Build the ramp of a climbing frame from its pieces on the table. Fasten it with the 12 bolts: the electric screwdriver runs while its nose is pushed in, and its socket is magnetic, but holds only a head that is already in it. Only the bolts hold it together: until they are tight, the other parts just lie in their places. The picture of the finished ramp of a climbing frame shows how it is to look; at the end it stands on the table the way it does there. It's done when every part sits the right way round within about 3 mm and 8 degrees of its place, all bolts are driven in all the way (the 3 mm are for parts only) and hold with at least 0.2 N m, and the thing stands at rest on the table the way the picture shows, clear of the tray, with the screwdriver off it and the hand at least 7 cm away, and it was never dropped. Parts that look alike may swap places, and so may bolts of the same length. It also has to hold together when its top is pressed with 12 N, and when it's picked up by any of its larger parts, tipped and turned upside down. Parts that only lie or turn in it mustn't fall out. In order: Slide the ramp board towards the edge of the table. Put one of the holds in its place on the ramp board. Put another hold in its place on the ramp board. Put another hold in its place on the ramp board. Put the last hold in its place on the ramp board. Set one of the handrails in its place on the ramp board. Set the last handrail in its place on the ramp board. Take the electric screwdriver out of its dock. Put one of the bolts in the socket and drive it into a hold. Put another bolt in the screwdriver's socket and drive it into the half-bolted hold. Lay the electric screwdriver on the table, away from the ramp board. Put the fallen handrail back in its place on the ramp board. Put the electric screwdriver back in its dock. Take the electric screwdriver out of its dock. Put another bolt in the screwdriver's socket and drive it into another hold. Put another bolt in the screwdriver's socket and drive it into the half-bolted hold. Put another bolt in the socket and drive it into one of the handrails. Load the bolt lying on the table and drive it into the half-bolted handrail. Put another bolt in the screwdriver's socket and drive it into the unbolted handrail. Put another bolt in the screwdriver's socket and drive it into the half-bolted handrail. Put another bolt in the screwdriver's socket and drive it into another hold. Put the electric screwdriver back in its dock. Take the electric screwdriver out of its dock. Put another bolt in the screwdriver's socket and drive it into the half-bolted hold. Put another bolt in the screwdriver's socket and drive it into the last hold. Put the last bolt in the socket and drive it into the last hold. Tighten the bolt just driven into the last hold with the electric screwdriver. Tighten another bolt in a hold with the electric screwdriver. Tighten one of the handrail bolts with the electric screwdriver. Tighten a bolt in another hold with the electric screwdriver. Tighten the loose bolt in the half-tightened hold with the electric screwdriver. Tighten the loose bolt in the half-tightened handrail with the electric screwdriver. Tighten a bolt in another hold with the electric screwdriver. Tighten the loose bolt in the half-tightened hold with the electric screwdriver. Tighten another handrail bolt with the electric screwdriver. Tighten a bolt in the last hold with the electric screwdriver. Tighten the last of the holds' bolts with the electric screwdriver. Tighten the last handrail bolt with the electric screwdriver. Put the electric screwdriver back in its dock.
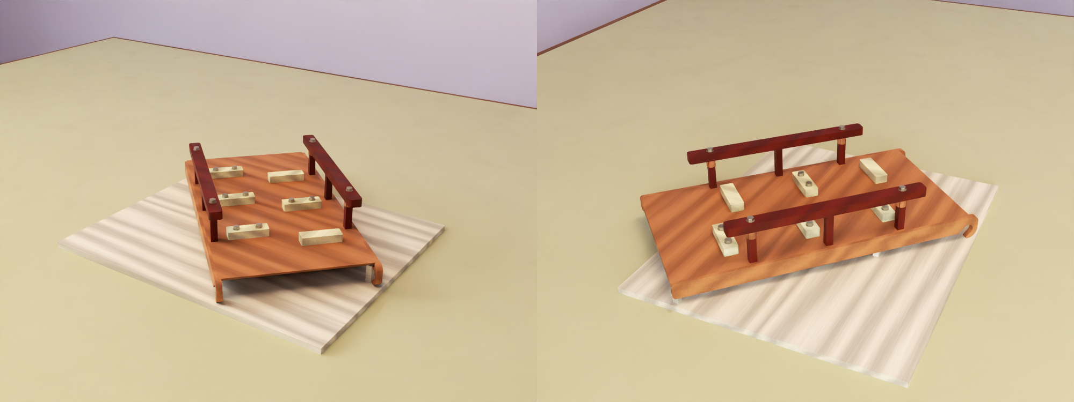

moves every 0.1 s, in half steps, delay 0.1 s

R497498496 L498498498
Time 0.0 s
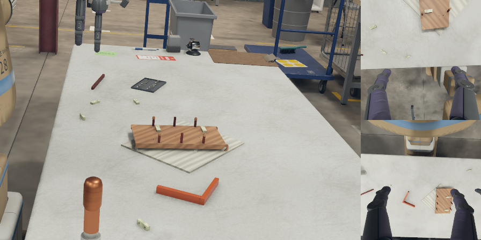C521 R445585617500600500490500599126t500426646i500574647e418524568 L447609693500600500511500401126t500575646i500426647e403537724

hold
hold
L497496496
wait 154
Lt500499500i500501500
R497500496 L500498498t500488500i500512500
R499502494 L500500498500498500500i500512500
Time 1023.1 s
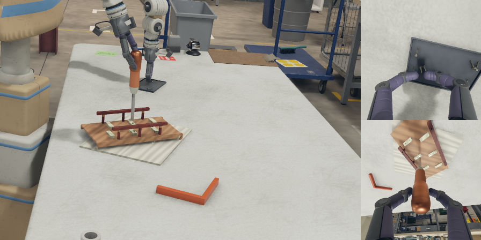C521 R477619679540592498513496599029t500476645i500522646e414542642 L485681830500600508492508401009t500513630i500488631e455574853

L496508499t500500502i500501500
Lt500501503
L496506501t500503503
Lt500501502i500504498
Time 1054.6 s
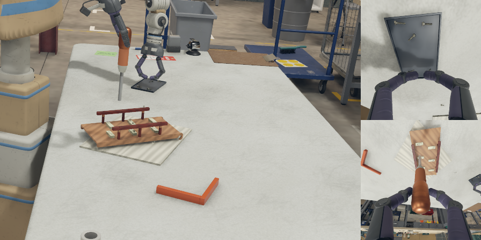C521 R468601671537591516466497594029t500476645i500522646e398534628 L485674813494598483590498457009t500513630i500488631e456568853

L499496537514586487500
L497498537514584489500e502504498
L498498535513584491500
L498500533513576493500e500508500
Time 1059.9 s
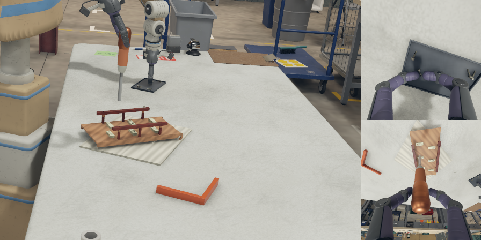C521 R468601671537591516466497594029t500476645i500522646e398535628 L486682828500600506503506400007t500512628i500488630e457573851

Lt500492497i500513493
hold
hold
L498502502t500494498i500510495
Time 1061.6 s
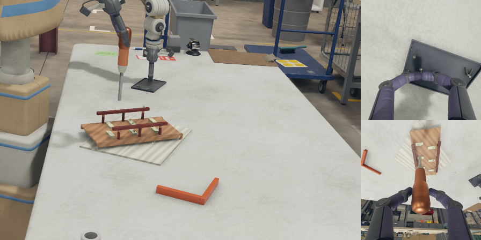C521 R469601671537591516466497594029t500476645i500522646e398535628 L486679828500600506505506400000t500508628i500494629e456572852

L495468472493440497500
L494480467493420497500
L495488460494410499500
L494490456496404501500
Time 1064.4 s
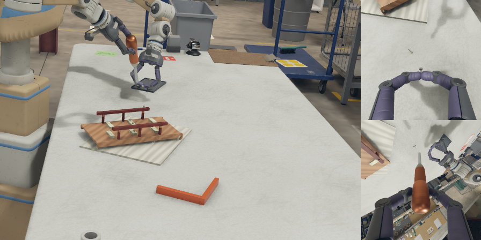C521 R471617719557559558480442579029t500476645i500522646e407567629 L481669770483582445402489514000t500508628i500494629e455591842

R504536542 L496498470468490514500
R502528530504500499500 L496498478479494508500
R500520522 L496498489489498504500
R498510511
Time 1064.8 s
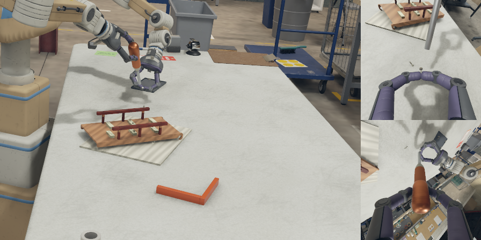C521 R473624728558554561480437575029t500476645i500522646e411575634 L480669764480566428402479508000t500507628i500494629e453597842

R499504504
L496496499500498498500i500510494
hold
L496496501500500500500t500494496
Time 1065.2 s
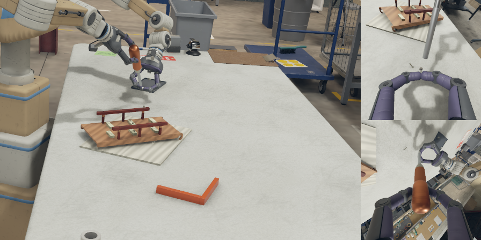C521 R473627730558554561480437575029t500476645i500522646e411577636 L480669763480565426403479508000t500508628i500494629e452598842

hold
hold
hold
hold
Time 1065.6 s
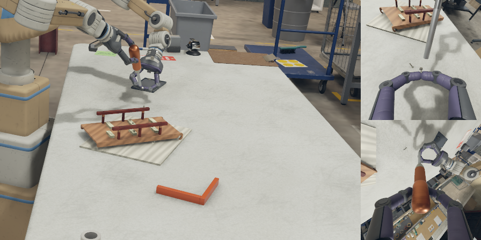C521 R473627730558554561480437575029t500476645i500522646e411577636 L480669763480565426403479508000t500508628i500494629e452598842

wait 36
Li500509494
hold
hold
hold
hold
hold
hold
hold
hold
hold
hold
hold
hold
hold
hold
hold
hold
hold
hold
hold
hold
hold
hold
hold
hold
hold
L495496497
L495494493
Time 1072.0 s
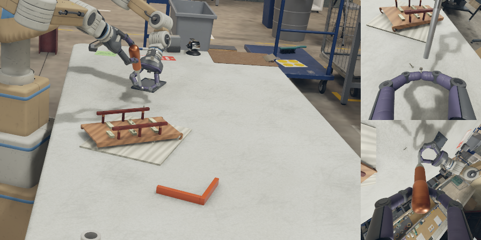C521 R473627730558554561480437575029t500476645i500522646e411577636 L480669763480565426403479508000t500508628i500494629e452598842

L492488489
L491484485
L491486487
L494488489
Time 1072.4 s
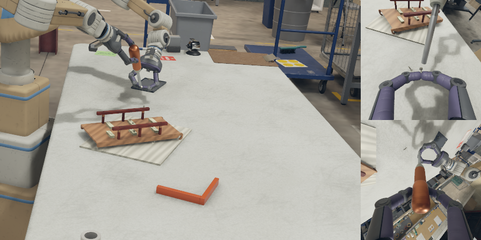C521 R473627730558554561480437575029t500476645i500522646e411577636 L479667761480565426403479508000t500508628i500494629e452598842

L494490491
L495490493
L495490497
hold
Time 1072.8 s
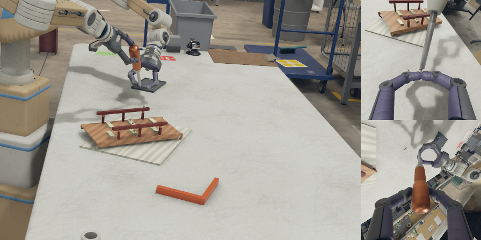C521 R473627730558554561480437575029t500476645i500522646e411577636 L479666760480565426403479508000t500508628i500494629e452598842

L498496498
hold
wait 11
L498496500500502498500
L498496500499506492500
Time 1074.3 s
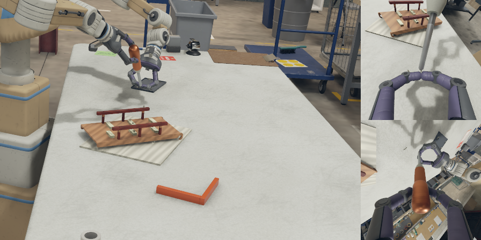C521 R473626730558554561480437575029t500476645i500522646e411577636 L479666759480565426403479508000t500508628i500494629e452598842

L498496498498510488500
L498496498497512484500
L498496498495514483500
L500496500495516483500
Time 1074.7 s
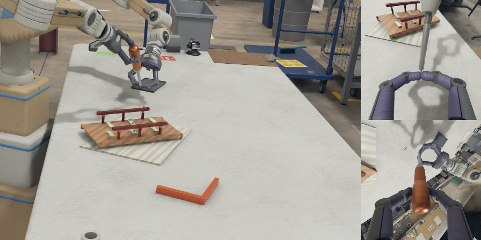C521 R473627730558554561480437575029t500476645i500522646e411577636 L479666759480565426402486514000t500508628i500494629e452597842

L500496500497516484500
L498496500497512486500
L498496498498508490500
hold
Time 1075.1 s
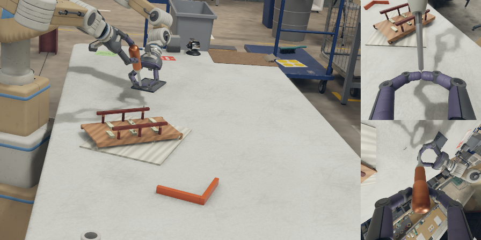C521 R473627730558554561480437575029t500476645i500522646e411577636 L479665759480565427403498525000t500508628i500494629e453596842

hold
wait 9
L496496499
R498496498500504502500
R498496498501508506500 L496494499
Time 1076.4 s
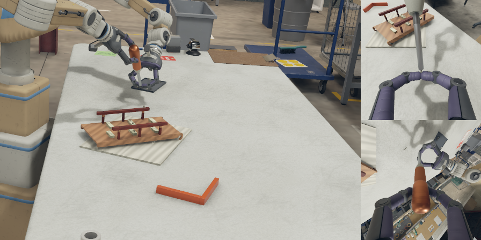C521 R473626730558554561480437575029t500476645i500522646e411577636 L479666759480565427404500526000t500508628i500494629e453596842

R500494500503514516500
R502494502505524526500
R504492501506530531500 L498496498
R504492501507534535500
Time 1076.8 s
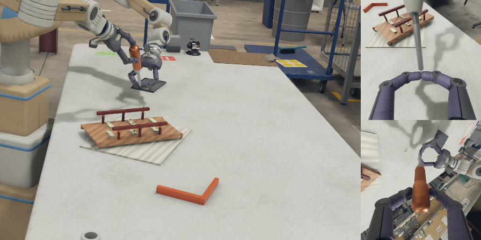C521 R473626730558559556494434575029t500476645i500522646e414575638 L479665759480565427404500526000t500508628i500494629e453596842

R504494499507534537500 Lt500493496i500510495
R502496498507534537500 L496496499t500495497i500506497
R500496498507534537500
R498496498509534535500 Li500507496
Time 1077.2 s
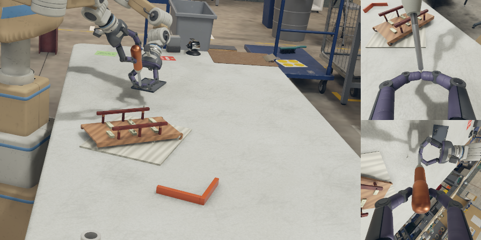C521 R475626729554571546529433569029t500476645i500522646e419569645 L479665759480565427404500526000t500507628i500494629e453596842

R498496498509532535500e517478534 Lt500494497i500508496
R498496498509534535500 Lt500494496i500509495
R498496498511534535500 Lt500493495
R496498499510534533500 Li500510493
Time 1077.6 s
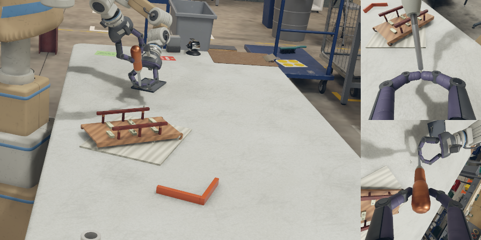C521 R475626729544580539559441554029t500476645i500522646e423564652 L479665759480565427404500526000t500507629i500494630e453596842

R498496498507528527500 Lt500492495i500511493
R498494500505518517500
R498496500504510509500
hold
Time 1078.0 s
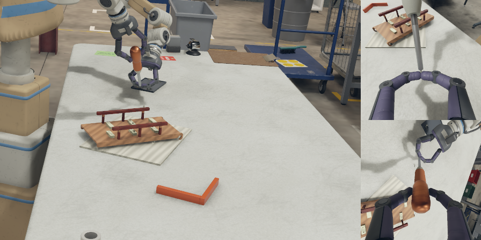C521 R474627729536586536579452538029t500476645i500522646e425563657 L479665759480565427404500526000t500507629i500494630e453596842

hold
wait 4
L498498498
hold
hold
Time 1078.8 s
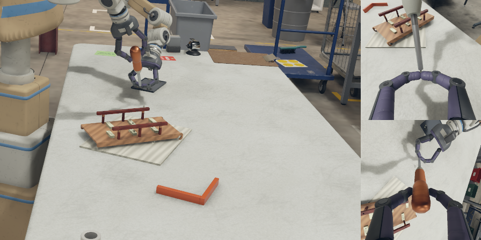C521 R474627729535587536580453536029t500476645i500522646e425563657 L479665759480565427404500526000t500507629i500494630e453596842

L496496499
hold
hold
hold
L498498500
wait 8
L496498501
hold
hold
hold
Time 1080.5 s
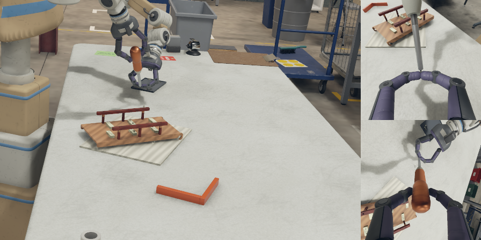C521 R475627729535587536580453536029t500476645i500522646e425563657 L479666759480565427404500526000t500507629i500494630e453596842

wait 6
L498496498
hold
L496496499
R495494497 Lt500496497i500507496
Lt500499500i500501500
L498498498t500502500i500498500
Lt500504500i500496500
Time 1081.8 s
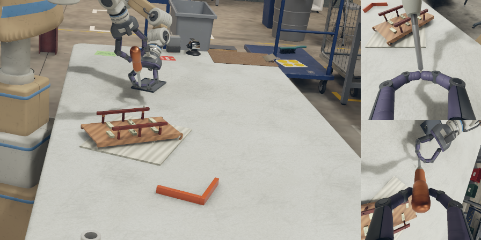C521 R474627729535587536580453536029t500476645i500522646e425563657 L479665759480565427404500526000t500507629i500494630e453596842

Lt500508500i500492500
hold
hold
hold
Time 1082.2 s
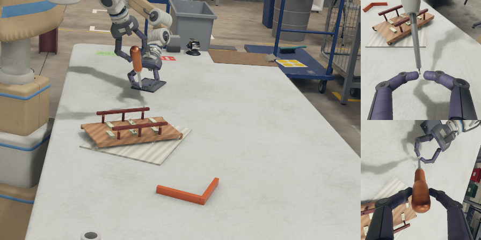C521 R474627729535587536580453536029t500476645i500522646e425563657 L479666759480565427404500526010t500514629i500487630e453596842

hold
Lt500500501
hold
hold
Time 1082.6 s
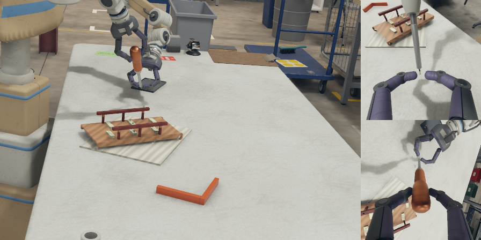C521 R474627729535587536580453536029t500476645i500522646e425563657 L479666759480565427404500526013t500515630i500486630e453596842

hold
hold
hold
hold
hold
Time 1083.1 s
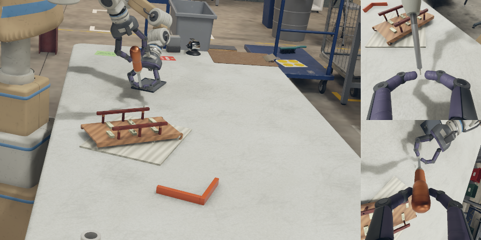C521 R474627729535587536580453536029t500476645i500522646e425563657 L479666759480565427404500526013t500515630i500485630e453596842

hold
hold
hold
hold
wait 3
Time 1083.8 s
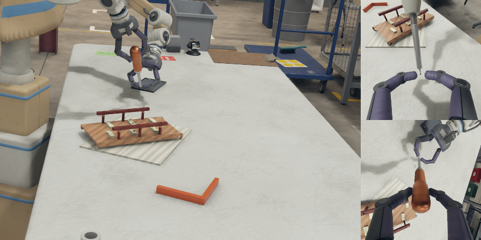C521 R474627729535587536580453536029t500476645i500522646e425563657 L479666759480565427404500526013t500515630i500485630e453596842

hold
hold
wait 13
L496494501
L498492502
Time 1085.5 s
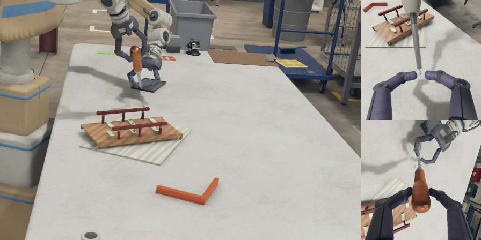C521 R474627729535587536580453536029t500476645i500522646e425563657 L479666759480565427404500526013t500515630i500485630e453596842

R497492496 L500488508
R497490494 L501484514
R495480485500500498500 L502480520
R493468473498498498500 L503476524
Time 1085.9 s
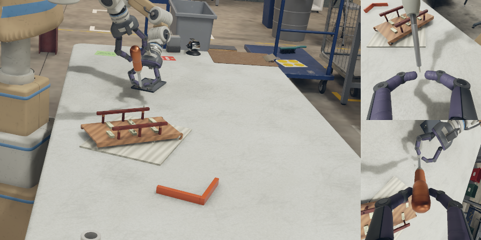C521 R474626729535587536580453536029t500476645i500522646e425563657 L479664761480565427404500526013t500515630i500485630e453595843

R498458458491494496500 L502480522
R508456446482490491500 L499488516
R519460439475484488500 L502492530
R527466436471478485500 L505492556
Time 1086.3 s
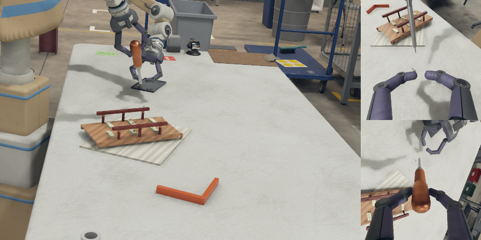C521 R474621722536587533578453540029t500476645i500522646e423557653 L480661765480565427404500526013t500515630i500485630e452593847

R531472439469474486500e494458501 L507492580499502496500
R532474441467474486500 L507492590502506491500t500502500i500498500
R532474441467474488500 L508490584508516480500t500514500i500486500
R531476439469472488500 L505488570514528469500t500520505i500474512
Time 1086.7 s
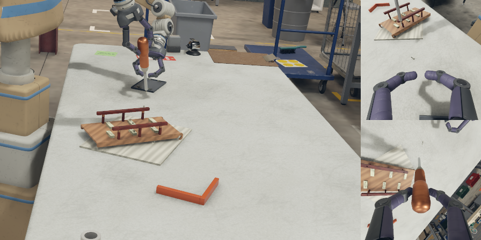C521 R482614708541589519564458564029t500476645i500522646e422549653 L483660781481566427404503528014t500516630i500485630e450589854

R533480437470472489500 L504488554518540458500t500527514i500467516
R533480437470470489500 L503490546522548453500t500531514i500462513
R532484443470470493500 L502492542524554453500t500526509
R532484445472468493500 L502494542526556454500t500518503i500485501
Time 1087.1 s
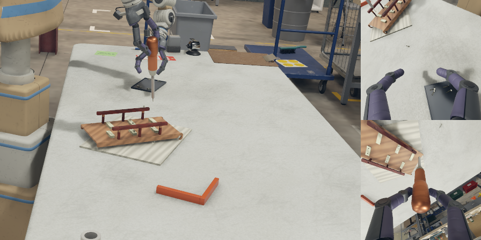C521 R489611695544589508546470584029t500476645i500522646e421544652 L484659794484578440418523552080t500546643i500450646e450582858

R530488445473468495500 L502494542527558458500t500509500e513462495
R530490443473468497500 L502492542529562460500t500505500
R527494450476472501500 L504492542530564464500
R521498459482478501500 L504494542529564470500t500501500
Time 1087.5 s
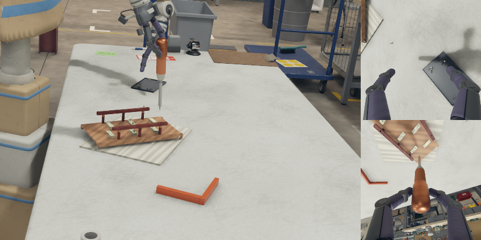C521 R496609684546589501524487596029t500476645i500522646e420542653 L486659803489592461456531584113t500565646i500435647e451574859

R513502473488486500500 L504494540530564474500
R504508487494492499500 L501492538532564478500
R497510494 L500492535531560482500e518474476
R495508497 L502494530526552487500
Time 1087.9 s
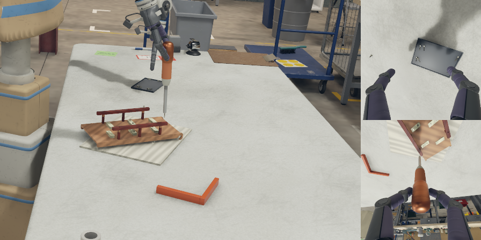C521 R500610678545589498513496599029t500476645i500522646e421542655 L487658813496599485504515599114t500565646i500435647e453570857

R495504497 L500494522519536492500
R496502499 L498496513511520496500e512490486
Re503500507
L498496498502502500500
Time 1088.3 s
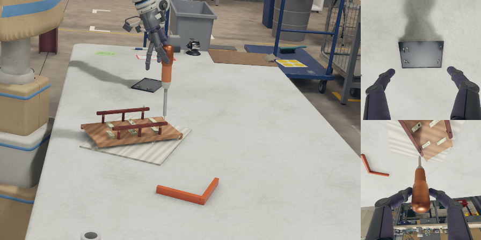C521 R500612677545589497512497599029t500476645i500522646e421543654 L488658818500600499532501595114t500565646i500435647e455566855

hold
hold
hold
hold
